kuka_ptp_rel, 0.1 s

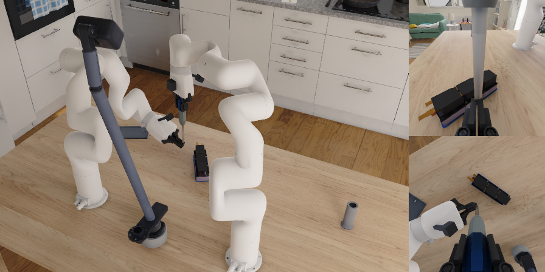R joints 31 16 25 84 -6 82 80, 407 101 317, 0 1 -100, -42 -91 0, 29. L joints -6 13 6 141 75 72 -153, 412 126 112, -8 -92 -37, -100 9 0, 2. Camera -847 -647 1240, 71 37 -60, 46 -89 0

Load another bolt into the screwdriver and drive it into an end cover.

R: GRIP(0.0)
L: PTP_REL {A1 0.02, A2 -0.12, A3 0.02, A4 0.19, A5 0.06, A6 -0.03, A7 -0.06}
L: GRIP(0.0)
